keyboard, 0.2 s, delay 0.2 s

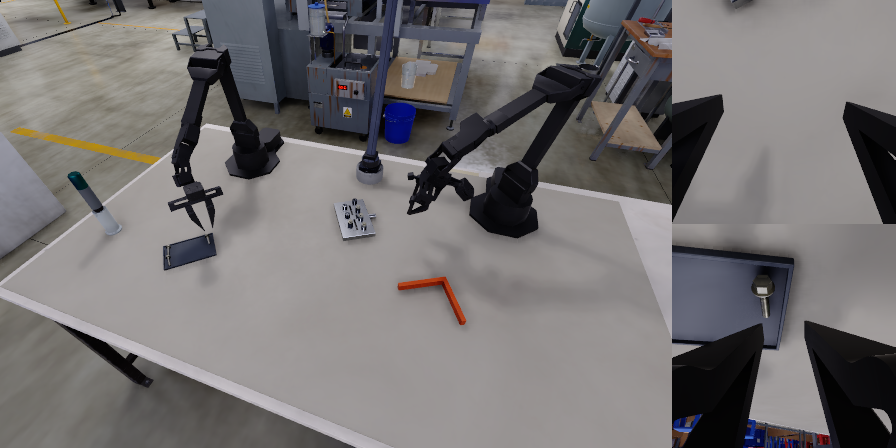R -404 686 684, 22 88 -42, 85 3 52, 22. L 211 625 698, -30 95 10, 34 1 94, 66. Camera 738, -1 71 71, 100 2 0

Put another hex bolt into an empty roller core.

R> a3 f6 w1 e1 l1
